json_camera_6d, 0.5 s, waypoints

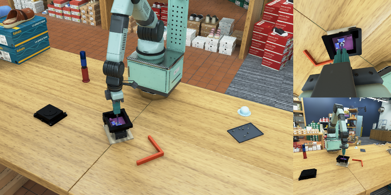R -139 61 1382, 0 82 57, -34 -53 77, 5. Camera 973, 0 -82 -57
{"arm": {"position": [-0.139, 0.061, 1.382], "rotation": [-0.940, 0.193, -0.283, -0.342, -0.533, 0.774], "gripper": 0.005}}

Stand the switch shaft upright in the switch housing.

{"arm": {"position": [-0.140, 0.061, 1.383], "rotation": [-0.995, 0.053, -0.081, -0.097, -0.564, 0.820], "gripper": 0.000}}
